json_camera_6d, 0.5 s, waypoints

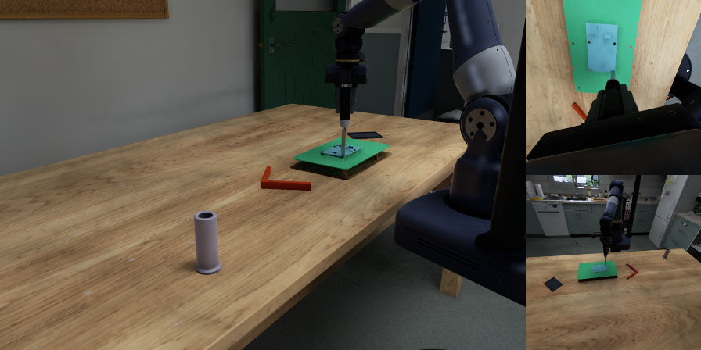R 231 -186 1264, 1 95 32, 95 9 -28, 28. Base. Camera 417, -1 -95 -33
{"arm": {"position": [0.231, -0.186, 1.264], "rotation": [0.297, -0.309, 0.903, 0.955, 0.087, -0.284], "gripper": 0.028}, "base": [0.000, 0.000, 0.000]}

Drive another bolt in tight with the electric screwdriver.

{"arm": {"position": [0.230, -0.182, 1.266], "rotation": [0.297, -0.310, 0.903, 0.955, 0.084, -0.285], "gripper": 0.000}, "base": [0.000, 0.001, 0.000]}
